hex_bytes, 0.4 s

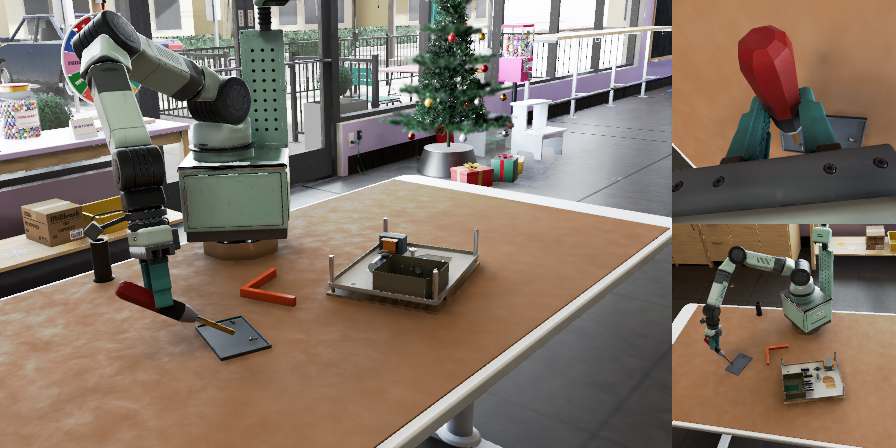R -310 454 1051, 12 97 -23, -54 26 80, 31. Camera 572, -1 30 95, 100 2 0

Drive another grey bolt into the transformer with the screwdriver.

8E482893BA556016A0FFF
